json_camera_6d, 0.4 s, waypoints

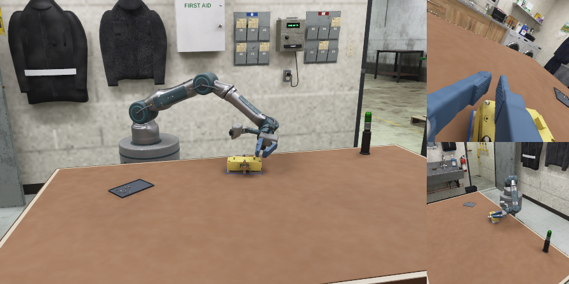R 192 46 1451, -29 47 -83, -95 -24 20, 13. Base. Camera 550, -2 -96 -28
{"arm": {"position": [0.192, 0.046, 1.451], "rotation": [0.104, -0.848, -0.520, -0.951, -0.237, 0.196], "gripper": 0.013}, "base": [0.000, 0.000, 0.000]}

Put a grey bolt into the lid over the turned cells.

{"arm": {"position": [0.157, 0.035, 1.434], "rotation": [-0.004, -0.817, -0.577, -0.925, -0.217, 0.313], "gripper": 0.017}, "base": [0.000, 0.000, 0.000]}
